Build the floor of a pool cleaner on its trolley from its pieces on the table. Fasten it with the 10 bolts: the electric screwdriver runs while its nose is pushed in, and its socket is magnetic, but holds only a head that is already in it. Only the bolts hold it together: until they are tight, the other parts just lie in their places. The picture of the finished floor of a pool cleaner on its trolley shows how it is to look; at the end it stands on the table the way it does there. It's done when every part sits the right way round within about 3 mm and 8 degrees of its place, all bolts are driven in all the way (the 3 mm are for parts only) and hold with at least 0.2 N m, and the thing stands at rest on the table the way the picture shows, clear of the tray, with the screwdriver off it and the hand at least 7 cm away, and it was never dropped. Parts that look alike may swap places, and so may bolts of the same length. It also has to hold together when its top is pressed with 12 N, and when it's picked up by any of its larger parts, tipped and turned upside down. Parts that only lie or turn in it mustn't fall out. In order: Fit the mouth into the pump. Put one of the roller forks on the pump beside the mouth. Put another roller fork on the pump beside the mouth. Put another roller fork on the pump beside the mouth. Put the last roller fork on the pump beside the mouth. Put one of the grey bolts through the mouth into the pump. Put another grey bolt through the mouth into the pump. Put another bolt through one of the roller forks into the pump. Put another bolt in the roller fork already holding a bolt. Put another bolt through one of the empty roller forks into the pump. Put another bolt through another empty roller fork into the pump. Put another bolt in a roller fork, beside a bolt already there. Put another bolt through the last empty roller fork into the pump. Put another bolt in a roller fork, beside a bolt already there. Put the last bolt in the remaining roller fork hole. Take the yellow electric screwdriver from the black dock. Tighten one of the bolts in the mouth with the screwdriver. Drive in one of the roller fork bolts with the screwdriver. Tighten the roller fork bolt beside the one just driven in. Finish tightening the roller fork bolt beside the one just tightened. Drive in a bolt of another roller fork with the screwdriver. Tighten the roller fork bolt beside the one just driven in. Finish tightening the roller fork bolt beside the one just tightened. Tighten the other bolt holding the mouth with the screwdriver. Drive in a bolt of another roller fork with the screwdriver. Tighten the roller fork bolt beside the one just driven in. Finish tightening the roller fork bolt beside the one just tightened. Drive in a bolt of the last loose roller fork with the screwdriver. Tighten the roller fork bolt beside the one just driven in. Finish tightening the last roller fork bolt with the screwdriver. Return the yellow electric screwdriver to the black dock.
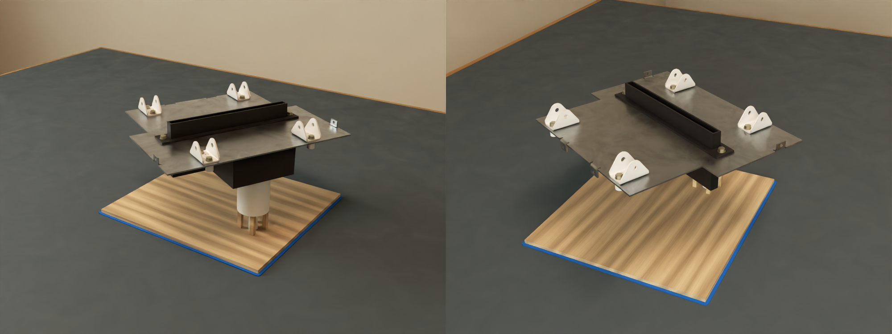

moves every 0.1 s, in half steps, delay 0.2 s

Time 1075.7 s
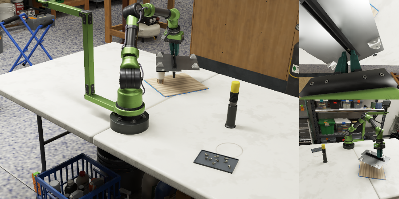C526 R545677765511597523409500542013e492606691

hold
R500500500500500500486
hold
hold
hold
hold
R500500500
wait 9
R500490500
R500474503
R502468518498504499500
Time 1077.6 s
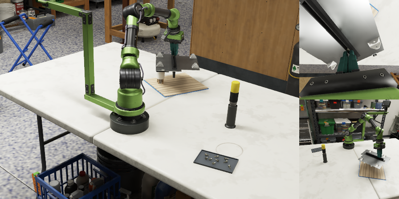C526 R545676765511597523409500542006e492606691

R503478547498514499500
R505494562498518499500
R505504562498518499500
R502512546500512497500
R499524522501506498500
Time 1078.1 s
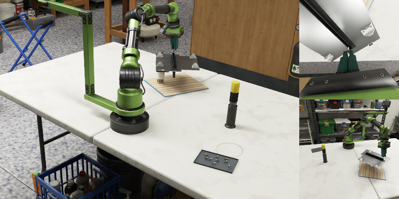C526 R546672778515597519415502553006e495615699

R501526506
R500522500
R500514500
R500508500
hold
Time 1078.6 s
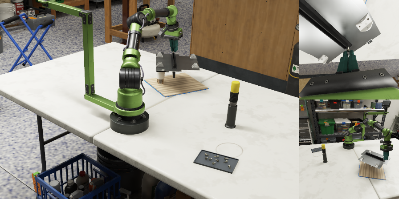C526 R546677779515597520416502555006e496618702

hold
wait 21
R500500500498500499500
R500502500500502497500
R500504503500504497500
hold
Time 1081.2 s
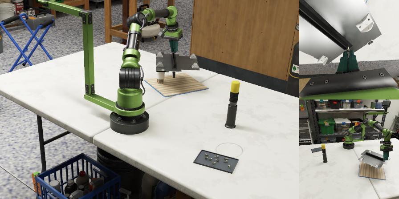C526 R546678779517597519417503555006e495619702

hold
hold
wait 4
R500500500498498499500
R500502500496496499500
R500502500496496499500
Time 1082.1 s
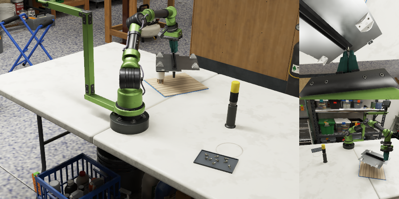C526 R546678779518597518417505555006e495619702

hold
hold
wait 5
R500504500
R500510500
R500512500
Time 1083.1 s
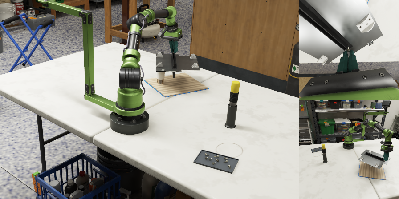C526 R546679779518597517416506554006e496620703

R500508500
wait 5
R500500500500500500514
R500500500500500500504
hold
hold
hold
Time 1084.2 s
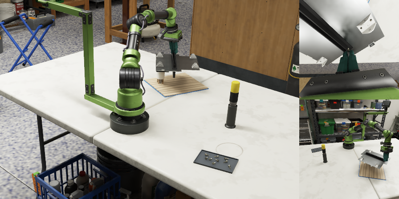C526 R546680779517597517416506554006e495620703

hold
hold
hold
hold
hold
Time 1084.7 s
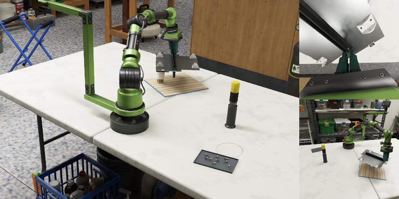C526 R546680779517597517416506554010e495620703

hold
hold
hold
hold
hold
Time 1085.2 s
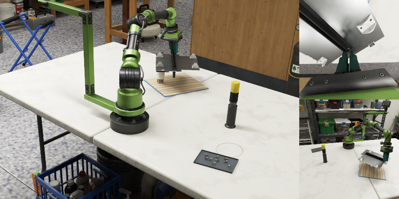C526 R546680779517597517416506554010e495620703

hold
hold
hold
hold
hold
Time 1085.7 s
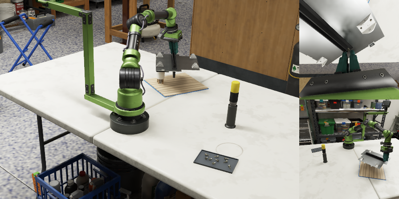C526 R546680779517597517416506554010e495620703

hold
hold
hold
hold
hold
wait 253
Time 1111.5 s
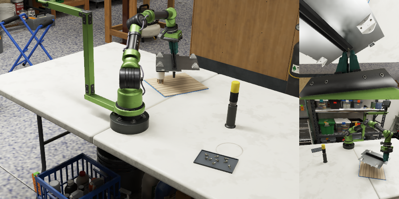C526 R546680779517597517416506554010e495620703

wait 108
R500496500
R505482503
R510466500500506500503
R514466473499522502500e492490494
R516472443499540502500
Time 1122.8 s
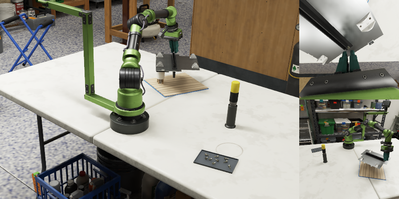C526 R547677780518597517417506555010e497621703

R515478420499552502500
R516484408499558502500
R517490404499560502500
R518496402499560502500
R517504401499560502500
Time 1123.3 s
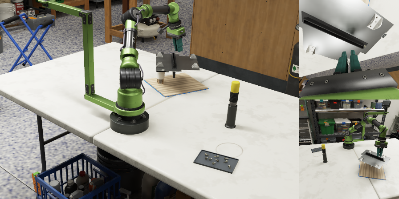C526 R552671757522597506455505589013e488611696

R515512400499558502500
R514516402499558502500
R514518402499560502500e495474472
R514518402499560502500e511464461
R517518401500560500500e521462456
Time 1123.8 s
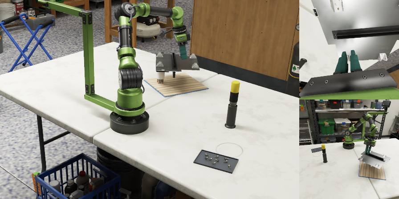C526 R556674733521598495503504600013e483604689

R515518403500560500500e517470463
R513518403502560501500
R514518402500560503500
R514518404500558503500
R513516406500558500500
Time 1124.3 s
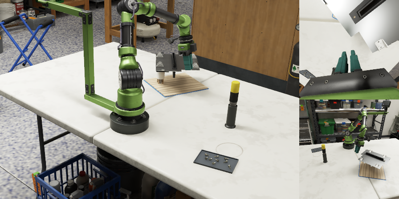C526 R560679707515598486555504583013e486597681

R513518406500560500500
R511518405500560500500
R511516402500558500500
R510514404501558498500
R508510403501560498500
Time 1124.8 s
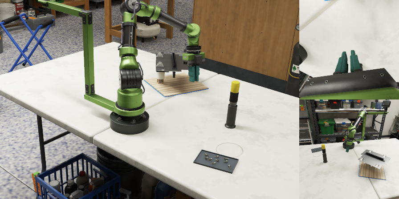C526 R564683681505598481591503542013e490597681

R504508405500560500500e529510511
R500508404500558500500
R497504404501558498500
R495502403501558498500
R494502405501558498500
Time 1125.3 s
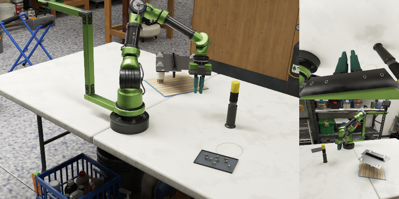C526 R565685655496598482599502488013e498599683

R494500405500558500500
R494500405500560500500
R496500406501560498500
R496500406500558497500
R497500404498558499500
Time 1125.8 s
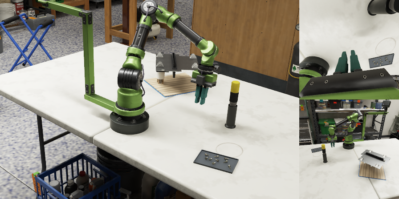C526 R564686629488599489578502437013e514601680

R497502404498558499500
R496506406498558499500
R496516409498560499500
R497528414500560497500
R500542421500558497500
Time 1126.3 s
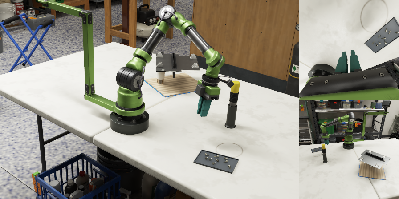C526 R564688602484599497527501404013e534606670

R499552426498558499500
R497556429498558499500
R499556433497554498500
R499556450497540498500
R499554470498526499500
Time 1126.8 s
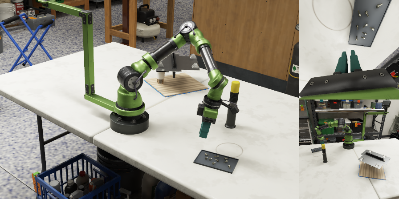C526 R563701584485599504479501402013e554619654

R499540487498512499500
R501522496
R500510500
hold
hold
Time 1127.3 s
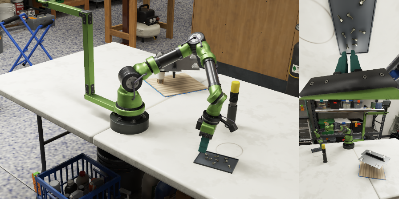C526 R563710580486599505468500405013e559626649

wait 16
R500502500
R500510503500502497500
R500516503500504497500
R499516502500502497500
R500512500
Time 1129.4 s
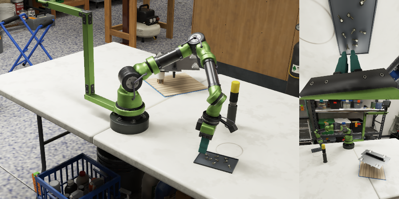C526 R563711581488599504467500406013e559627650

R500506500
R500502500
hold
hold
hold
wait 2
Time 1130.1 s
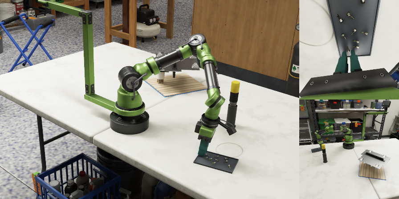C526 R563713581489599504467500406013e560627650

R500500500500500500487
hold
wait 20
R500484500
R500462500
R504436505500494503500
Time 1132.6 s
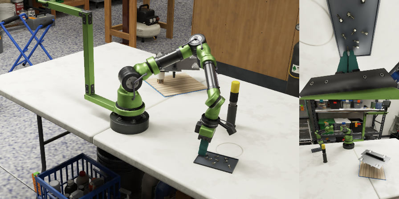C526 R563712581488599504467500406006e559627650

R508418516502486504500
R514406522501478506500
R517404524503474507500e461454524
R519402528503472507500
R519400528501472508500
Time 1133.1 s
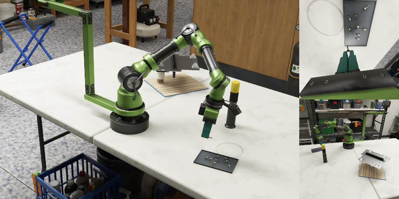C526 R566688585484599503483500401006e551615655

R518400530501472508500
R518404533501472508500
R517416542501472508500
R517430552500472507500
R518446564500472507500
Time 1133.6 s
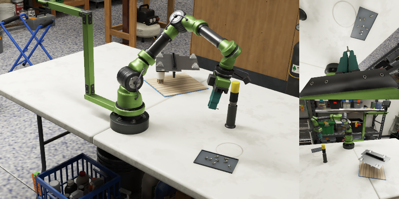C526 R570665594478597498507500400006e538604658

R517462576500472507500
R515478589500472507500
R513488598499472509500
R514496604499472509500
R513500605498472506500
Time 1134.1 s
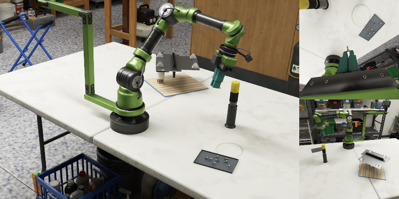C526 R574655615473596490533500405006e527600667

R513500605498472506500
R513498603497472508500
R511500601497472508500
R505502600498472506500
R495500600497472505500
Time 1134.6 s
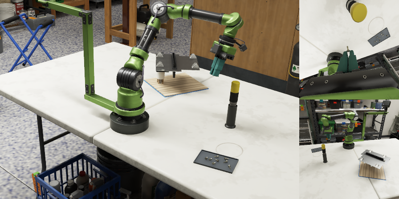C526 R577655646471593479558500419006e519601677

R485498597497474505500
R475500597495472507500
R467500594495472507500
R460500594497472505500
R458500593495474504500
